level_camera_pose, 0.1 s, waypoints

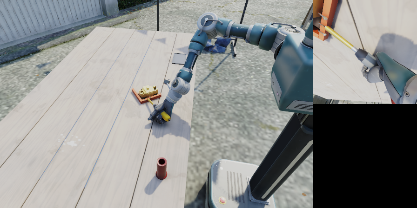R -37 742 685, -87 21 -45, 24 97 1, 0, tips 10 47 121, 17 51 124, 6 39 72, -10 39 71, -22 38 69. Base. Camera 1538, 0 69 73, 100 1 0
R491686421413521455524597501000t500500500i500500500m500500500r500500500l500500500 B500500500

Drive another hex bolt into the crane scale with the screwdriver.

R490684421411508456511599495000t509526486i506474484m500501498r500501496l502501491
